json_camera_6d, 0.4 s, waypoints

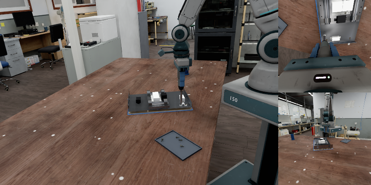R 194 -47 971, 8 91 40, -2 -40 92, 34. Base. Camera 497, -7 -91 -40
{"arm": {"position": [0.194, -0.047, 0.971], "rotation": [-0.997, 0.081, 0.016, -0.018, -0.400, 0.916], "gripper": 0.034}, "base": [0.000, 0.000, 0.000]}

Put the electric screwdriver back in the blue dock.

{"arm": {"position": [0.192, -0.072, 0.963], "rotation": [-0.997, 0.078, 0.023, -0.010, -0.402, 0.916], "gripper": 0.000}, "base": [0.000, 0.000, 0.000]}
